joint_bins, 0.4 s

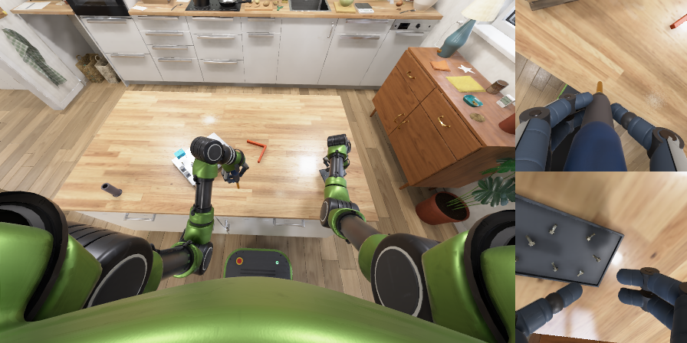R joints 12 25 66 -31 -100 -52, 617 -395 48, 28 -6 -96, 73 66 17, 36, tips 0 -28 130, 12 24 131, -12 25 131. L joints -10 2 131 30 -103 145, 441 105 240, 0 0 -100, 50 -86 -1, 19, tips 0 17 145, 12 -18 146, -12 -20 147. Torso joints 647. Base. Camera 101 2 876, 50 2 -87, 4 -100 0

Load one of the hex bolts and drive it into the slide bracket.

128 129 115 129 139 134 19 128 137 128 128 123 128 128 123 128 128 128 128 128 128 128 9 128 128 128 128 128 128 128 128 128 128 128 128 128
